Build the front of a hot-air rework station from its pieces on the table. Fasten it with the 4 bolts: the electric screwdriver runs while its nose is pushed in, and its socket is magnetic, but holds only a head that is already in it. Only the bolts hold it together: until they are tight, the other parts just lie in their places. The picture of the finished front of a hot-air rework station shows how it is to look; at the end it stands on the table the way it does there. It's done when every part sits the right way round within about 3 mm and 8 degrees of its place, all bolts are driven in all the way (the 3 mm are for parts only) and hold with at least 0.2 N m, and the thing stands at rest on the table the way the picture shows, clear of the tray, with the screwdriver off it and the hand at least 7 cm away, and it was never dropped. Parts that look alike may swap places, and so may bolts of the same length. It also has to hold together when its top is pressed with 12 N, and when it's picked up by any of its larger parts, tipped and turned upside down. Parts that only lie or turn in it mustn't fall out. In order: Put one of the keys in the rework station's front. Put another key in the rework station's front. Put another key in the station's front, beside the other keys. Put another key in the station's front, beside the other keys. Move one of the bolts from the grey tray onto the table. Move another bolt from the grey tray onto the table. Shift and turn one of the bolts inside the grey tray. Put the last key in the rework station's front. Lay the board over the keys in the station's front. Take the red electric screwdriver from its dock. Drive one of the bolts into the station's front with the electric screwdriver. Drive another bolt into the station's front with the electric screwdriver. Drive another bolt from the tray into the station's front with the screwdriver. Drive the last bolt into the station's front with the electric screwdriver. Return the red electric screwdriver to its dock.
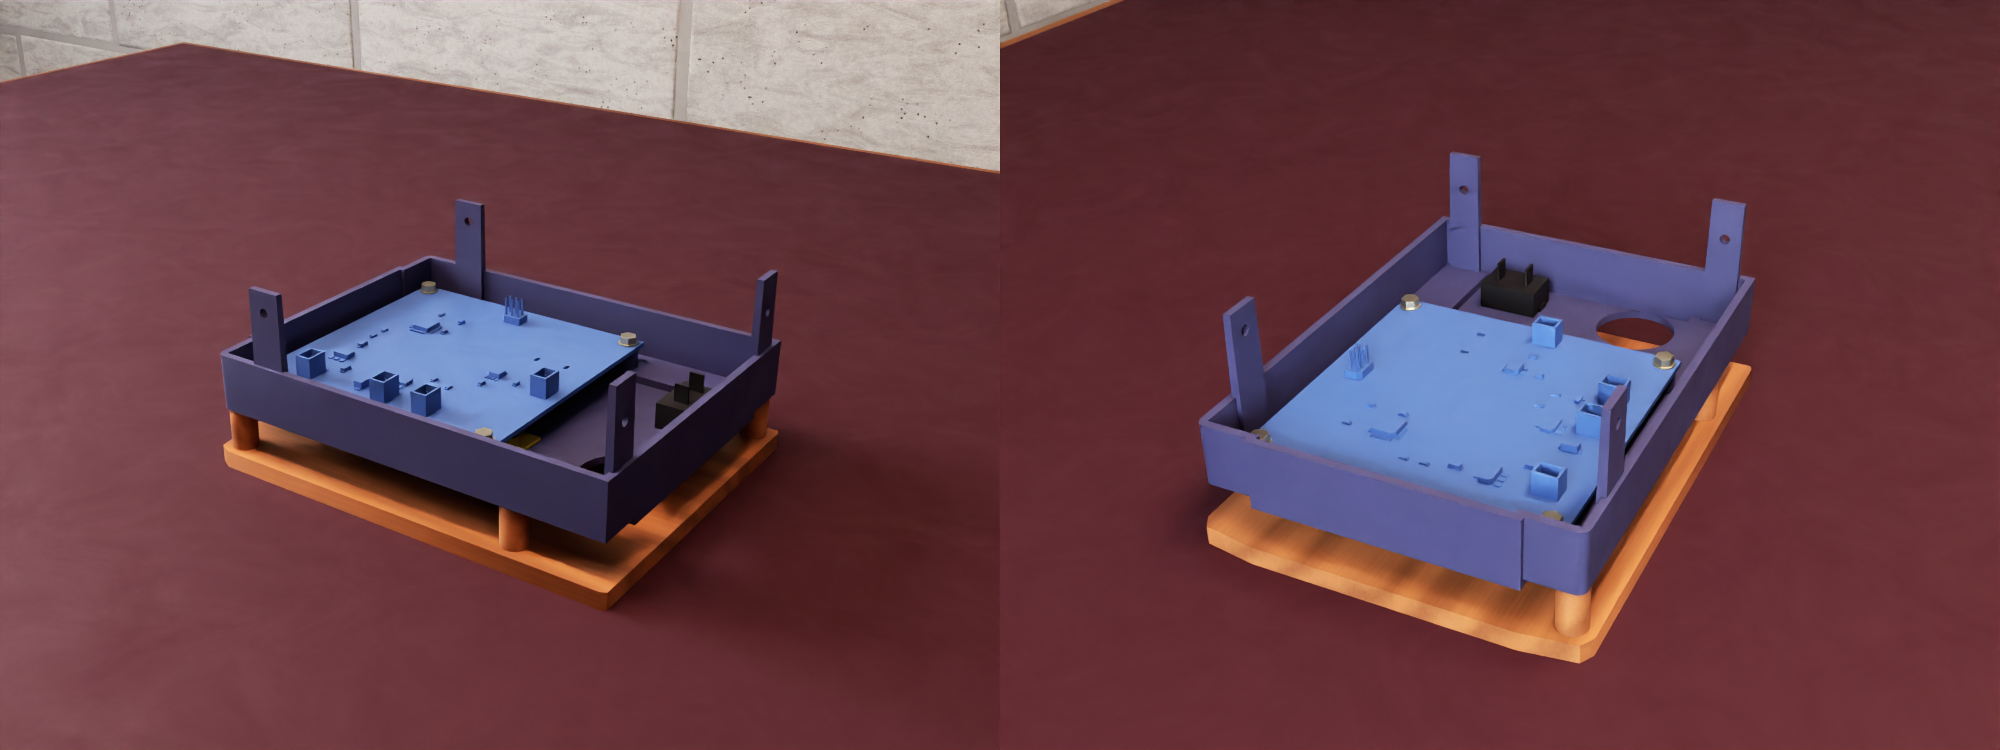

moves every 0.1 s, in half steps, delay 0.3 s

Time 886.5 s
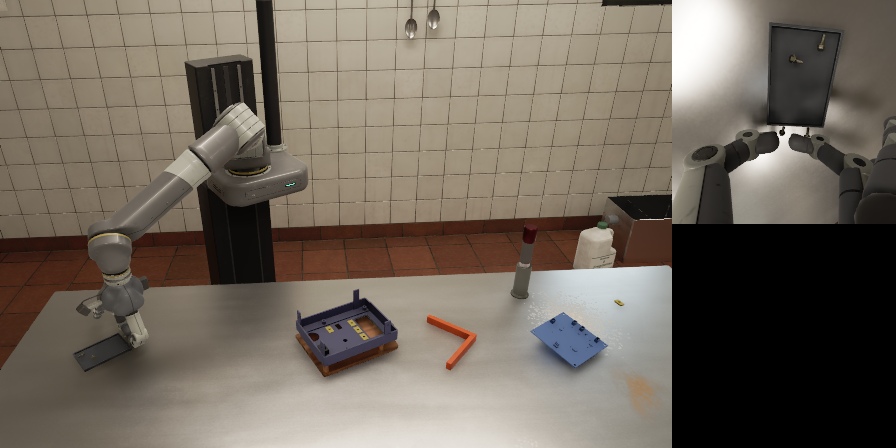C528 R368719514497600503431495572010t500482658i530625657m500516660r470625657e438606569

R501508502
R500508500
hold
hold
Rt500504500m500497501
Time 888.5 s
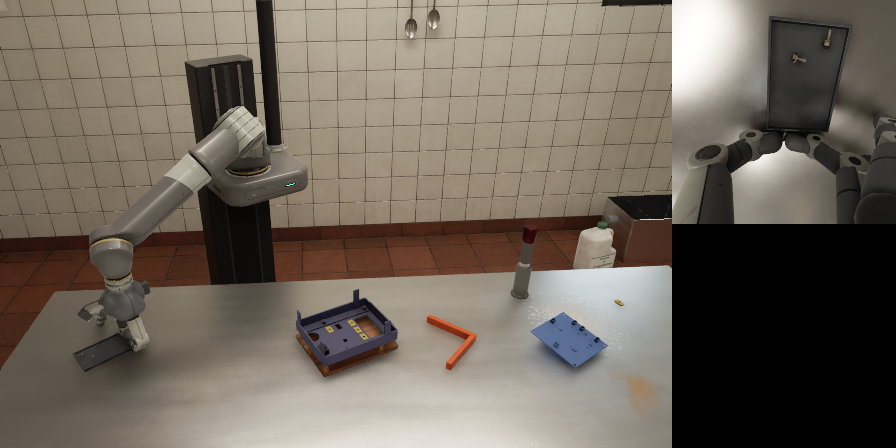C528 R369722514497600503431495572002t500486658i530616664m500511660r470616664e437607568

R502500499
R502498499
R501496502
R501496502
R501494502
R503494501
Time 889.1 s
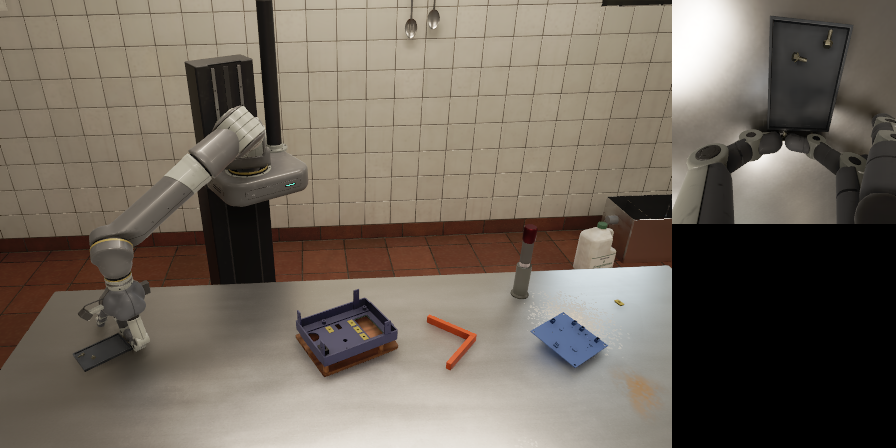C528 R369722514497600503431495572002t500486658i530616664m500511660r470616664e437607568

R503494501
hold
hold
hold
hold
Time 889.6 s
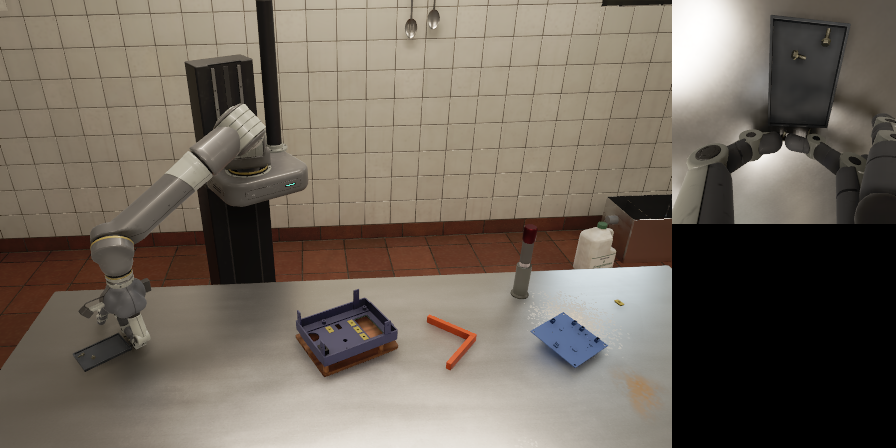C528 R369720514497600503431495572002t500486658i530616664m500511660r470616664e438606569

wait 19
Rt500501499
hold
hold
hold
hold
hold
hold
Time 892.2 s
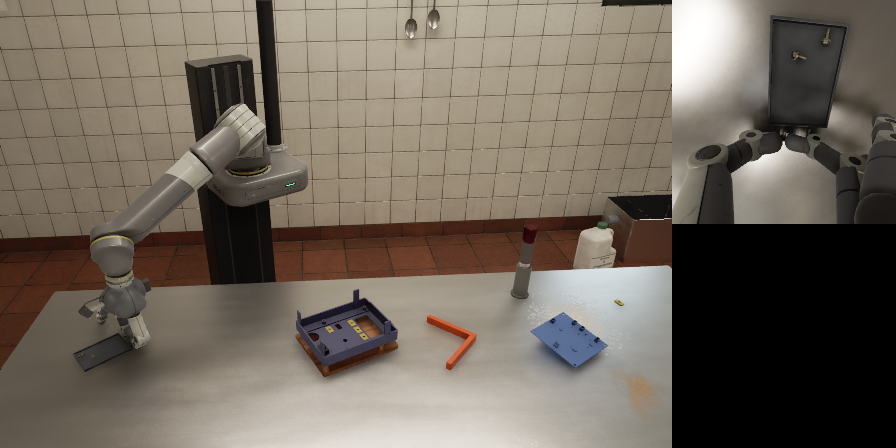C528 R369720514497600503431495572002t500486658i530616664m500511660r470616664e438606569

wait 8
R500500500506496493500
R499502498514490487500
R497504499521486484500
R499504498523484483500
R499502498517488485500
R498502501510494489500
R500504500504496494500
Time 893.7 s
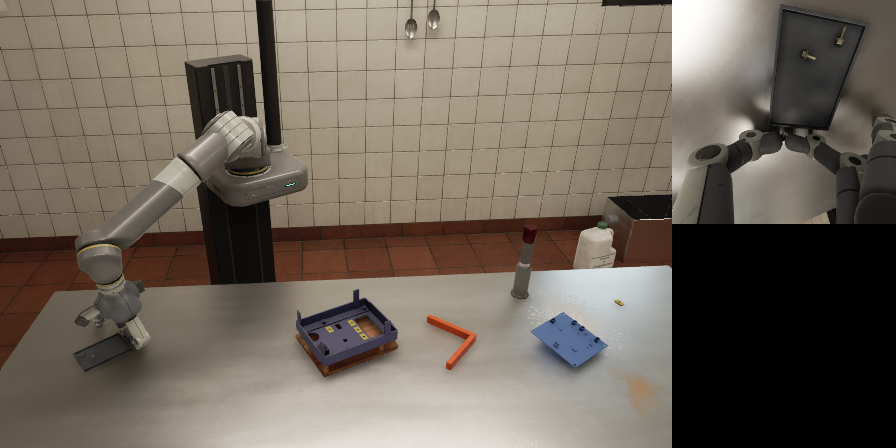C528 R369721514507598517424494564002t500486657i530616664m500511660r470616664e428611566

R500506500
R502504499502500499500
R500502500
Ri500499500
hold
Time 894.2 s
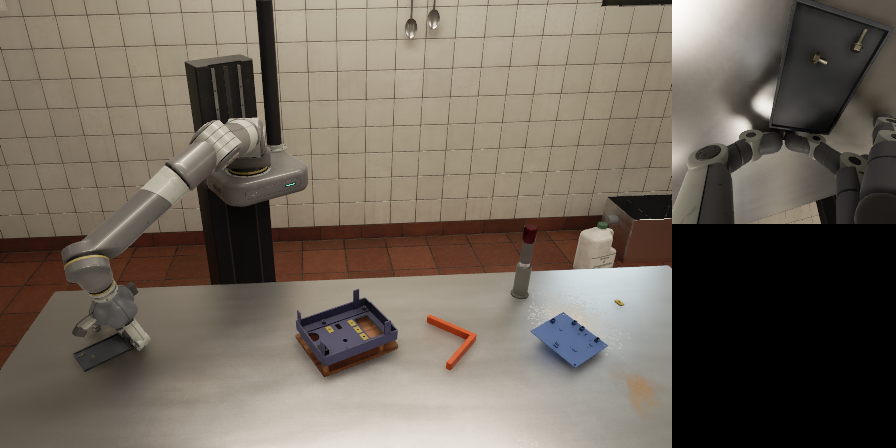C528 R369722514511597523421494561002t500486657i530617664m500511660r470616664e423615565

Ri500499501
hold
hold
Ri500499501
Rt500501500i500500499
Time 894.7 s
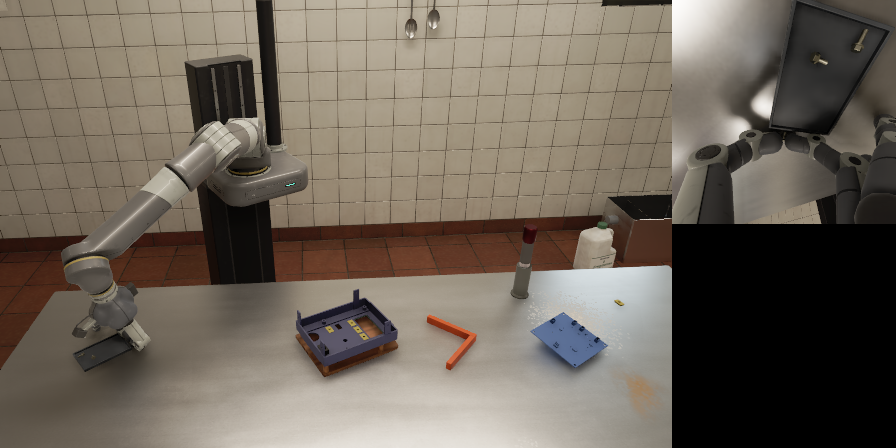C528 R369722514511597523421494562002t500486657i530617663m500511660r470616664e423615565

Ri500500499
Rt500499500i500501500m500501500
Rt500498500i500498502m500502500
Rt500496500i500498502m500503500
Rt500497500i500499501m500503500
hold
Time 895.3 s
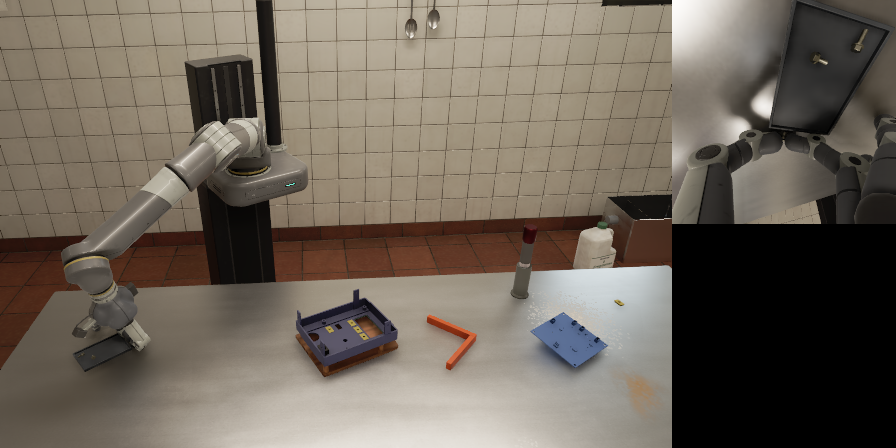C528 R369722514511597523421494562003t500486658i530618663m500512660r470616664e423615565

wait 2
R500500500
R500498500
R501494502
R501490502
Ri500501499r500502498
Ri500505496r500505496
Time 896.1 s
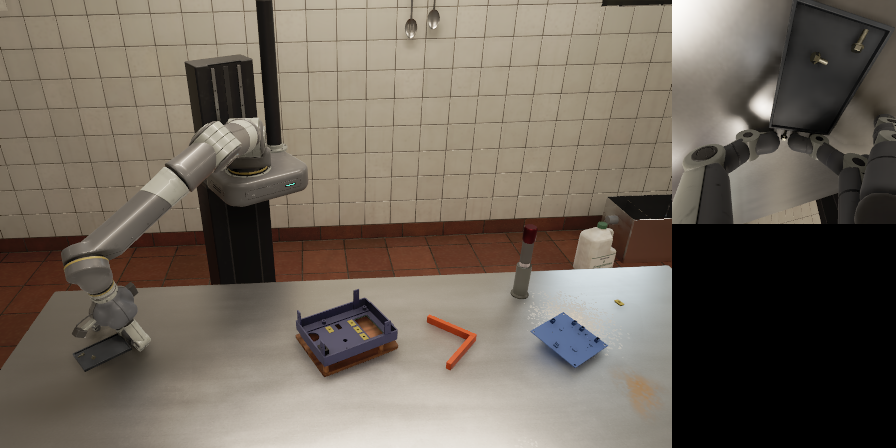C528 R369722514511597523421494561009t500482658i530617663m500515660r470616664e423615565

R500500500i500506495r500507495
Ri500505495r500506495
Ri500503497r500503497
Rr500503497
Ri500502499m500501500r500503497
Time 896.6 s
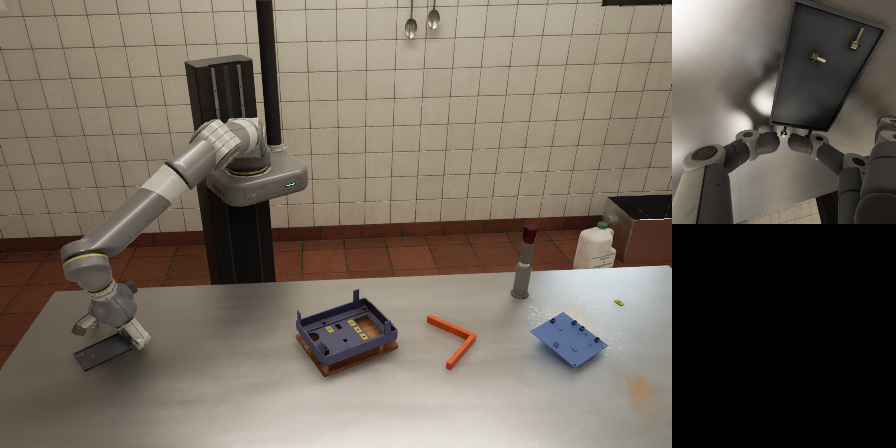C528 R369720514511597523421494562009t500482657i530622660m500515660r470622659e423614565

hold
hold
Rr500503497
hold
Rr500503497
Rr500503497
Rr500506494
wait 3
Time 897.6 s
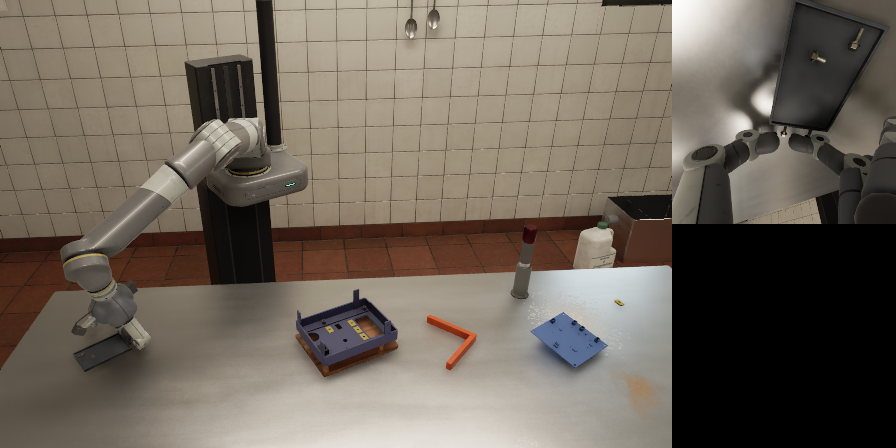C528 R369720514511597523421494562010t500482657i530625657m500516660r470619662e423614565

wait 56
R500498500
R497488499498496501500
R497478497497488499500
R492474493497474497500
R485476487495460498500
R480478485493450499500
R480482485492444497500
R479486483491442495500
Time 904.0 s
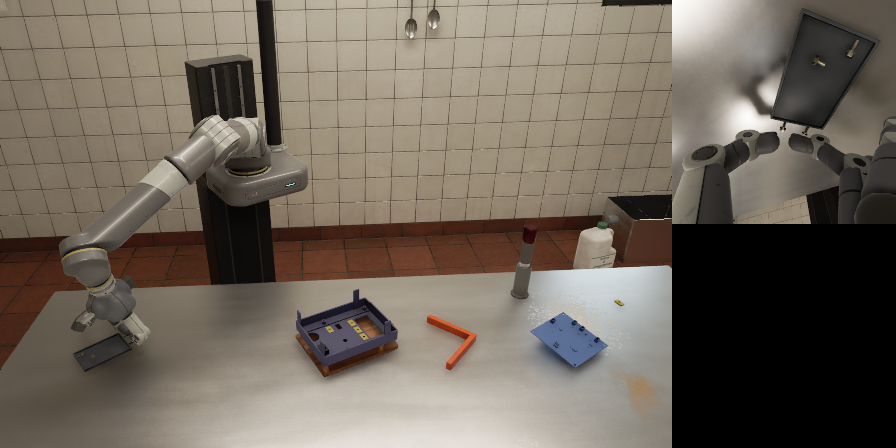C528 R368716513509597522413497549010t500482658i530625657m500516660r470619662e422610566

R478490481489442496500
R479494483490440498500
R479496483490440498500
R477500484492442497500
R480500485492442497500
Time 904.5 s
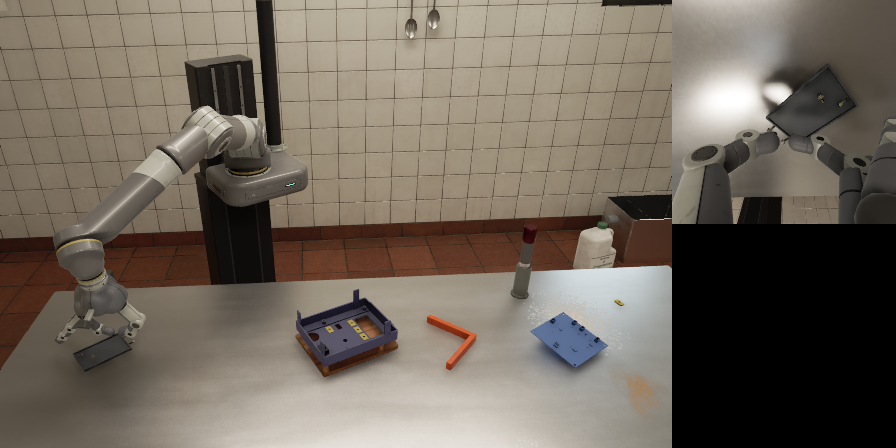C528 R361712508501599516400502496010t500482658i530625657m500516660r470619662e417605568

R480500485489442496500
R480504485489442496500
R477512484490444498500
R479518483490446498500
R483520486492452497500
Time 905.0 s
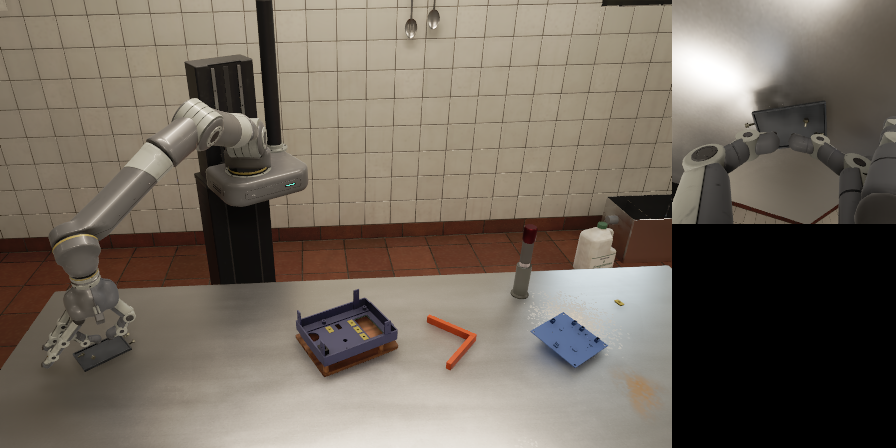C528 R355712503497600507419502441010t500482658i530625657m500516660r470619662e410602571

R484518490494460496500
R490514492495472498500e484506499
R492508493496480500500
R498504496
hold
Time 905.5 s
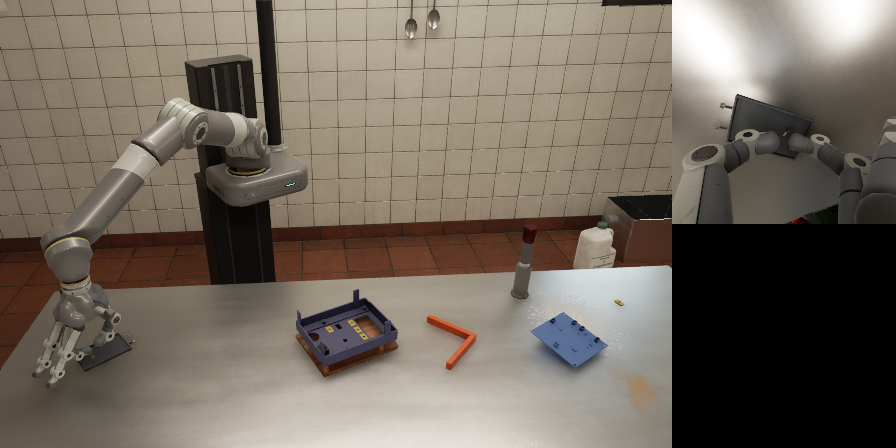C528 R350717499499600499454499411010t500482658i530625657m500516660r470619662e402603572

R500500500500500500500
R500500500
hold
hold
hold
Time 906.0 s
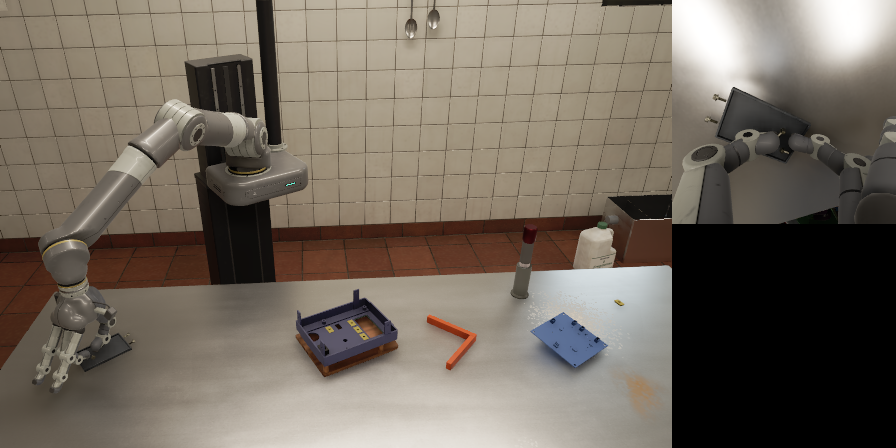C528 R350718498499600498460498408010t500482658i530625657m500516660r470619662e402603572

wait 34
R500506500
R502514499500498500500
R502514499
R500510500
R500506500
R500506500
R502504499
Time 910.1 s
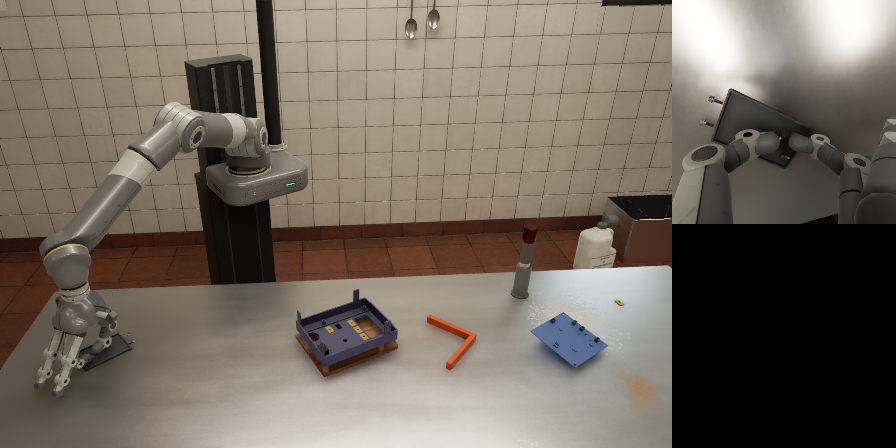C528 R350721498499600498461498408010t500482658i530625657m500516660r470619662e401605571

hold
R500500500
Rt500505500m500495500
hold
Rm500495500
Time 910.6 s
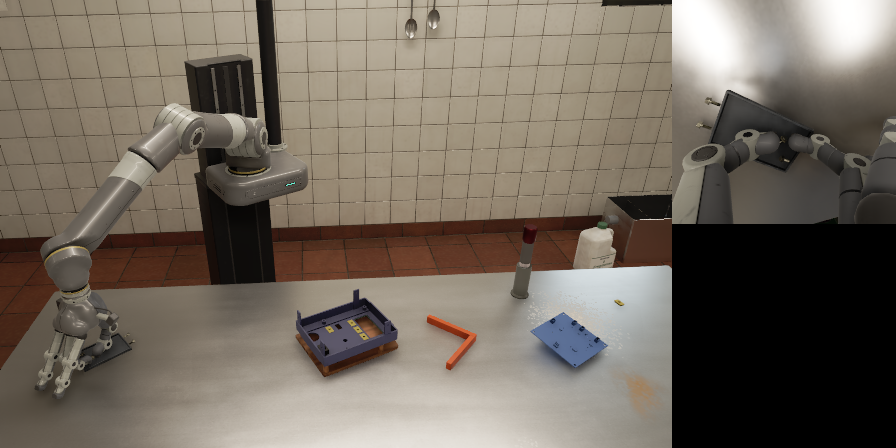C528 R350722498499600498461498408010t500482657i530625657m500516660r470619662e401606571

Rt500499500m500499500
Rt500499500i500498502m500498499r500504496
Ri500497503r500503498
Rt500501499i500496503r500502498
Ri500497503
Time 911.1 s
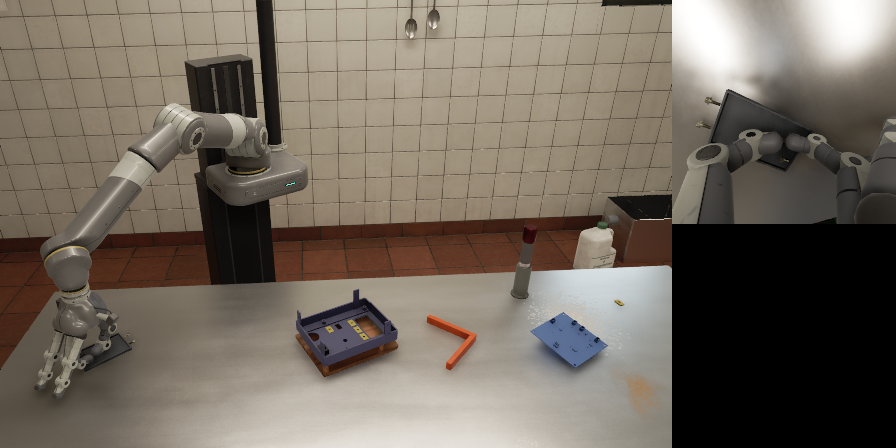C528 R350722498499600498461498408004t500485658i530624657m500512660r470619662e401606571

Ri500498502r500499500
Ri500496503r500496503
Ri500498501
hold
Ri500504496
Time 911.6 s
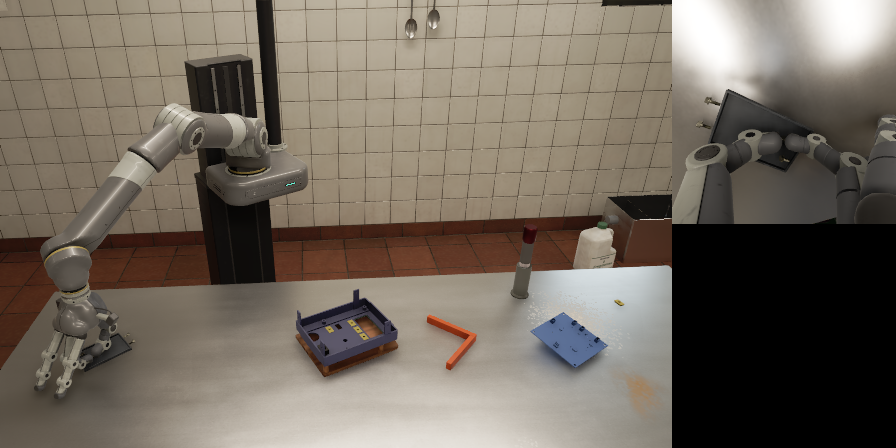C528 R350722498499600498461498408003t500485657i530619662m500511660r470618662e401606571

Rt500501500
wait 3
R500498500
R500494500
R500484500
R500478500500494500500m500498499
R500478500500480500500
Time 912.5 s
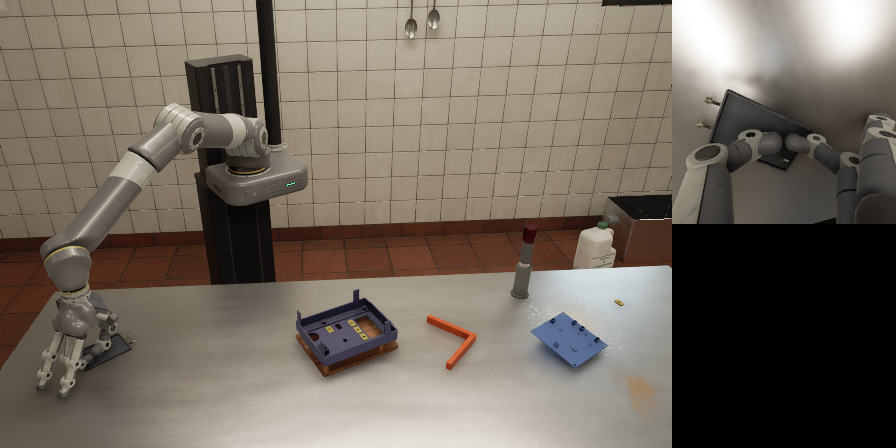C528 R350721498499600498461498408002t500486657i530613666m500511660r470616664e401605571

R499482498500466500500
R498484496500454500500
R497484495500444500500
R497488495500440500500
R497492495500440500500
